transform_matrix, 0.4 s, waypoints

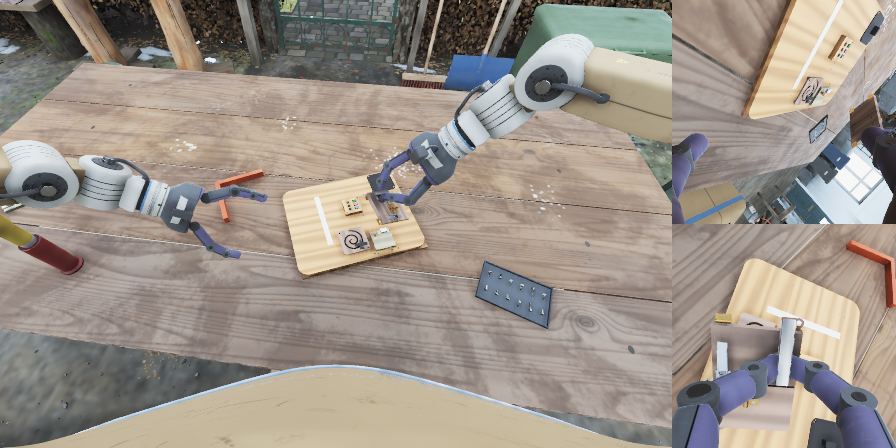R 449 -95 169, -4 62 -78, 84 44 31, 0, tips 0 -8 144, 0 4 145. L 396 181 128, 5 -79 -61, 61 -46 64, 115, tips 0 66 146, 0 -66 147. Base. Head 0 57. Camera 91 1 609, 54 0 -84, 0 -100 0
right matrix: -0.538 0.842 -0.038 0.449 0.647 0.442 0.622 -0.095 0.540 0.310 -0.782 0.169; gripper: 0.000; thumb: 0.000 -0.008 0.144; index: 0.000 0.004 0.145
left matrix: 0.792 0.609 0.047 0.396 0.403 -0.463 -0.790 0.181 -0.459 0.644 -0.612 0.128; gripper: 0.115; thumb: 0.000 0.066 0.146; index: 0.000 -0.066 0.147
base: 0.000 0.000 0.000
head: -0.001 0.994

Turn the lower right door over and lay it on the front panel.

right matrix: -0.542 0.840 -0.031 0.450 0.744 0.497 0.446 -0.109 0.390 0.219 -0.894 0.170; thumb: 0.000 0.010 0.134; index: 0.000 -0.021 0.129
left matrix: 0.604 0.796 0.049 0.387 0.597 -0.411 -0.689 0.204 -0.528 0.445 -0.723 0.126; thumb: 0.000 0.067 0.146; index: 0.000 -0.065 0.147
